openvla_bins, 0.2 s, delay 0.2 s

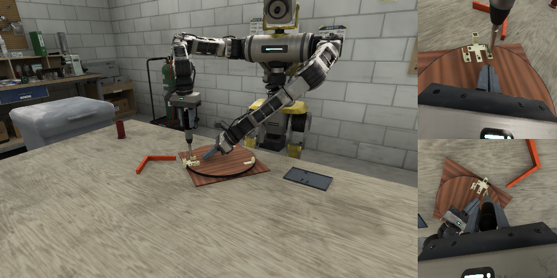R -84 -60 962, 4 91 42, -88 -16 44, 30. L -14 72 1026, -76 59 28, 6 -37 93, 2. Base. Camera 481, -4 -93 -37

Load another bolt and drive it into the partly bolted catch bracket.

128 128 128 128 128 128 46 128 128 128 128 128 128 0 128 128 128
